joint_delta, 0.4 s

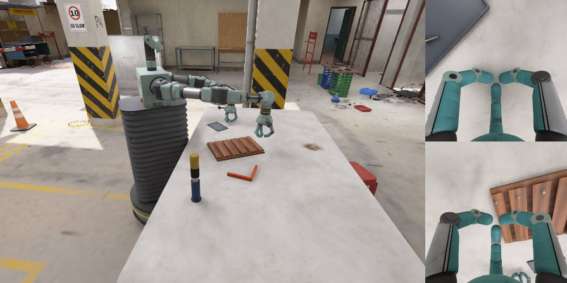R joints 96 53 -108 55 -109 97 19, 563 -522 101, 0 0 -100, -67 75 0, 13, tips 0 -15 132, 12 7 132, -13 7 133. L joints 81 -7 -100 46 -125 101 116, 579 -37 10, -1 11 -99, -3 99 11, 12, tips 0 14 132, 12 -7 133, -12 -7 133. Torso joints 300. Base. Camera -172 -1520 702, 33 82 -47, 93 -38 0

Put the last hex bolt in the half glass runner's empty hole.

R500500500501500500501501t500500500i500500500m500501501 L498474499442496520563500t500500500i499500499m500500500 B500500500
